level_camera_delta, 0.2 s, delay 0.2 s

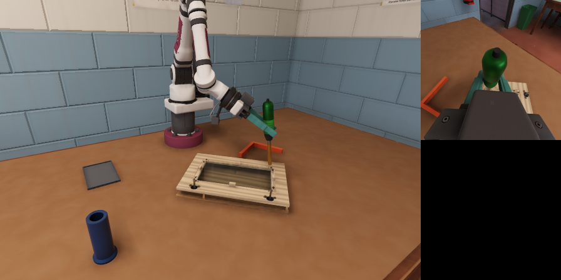R 188 251 649, 82 55 -15, -20 3 -98, 31. Camera 426, 1 40 91, 100 -2 0

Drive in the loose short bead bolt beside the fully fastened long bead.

R502502486512520497469
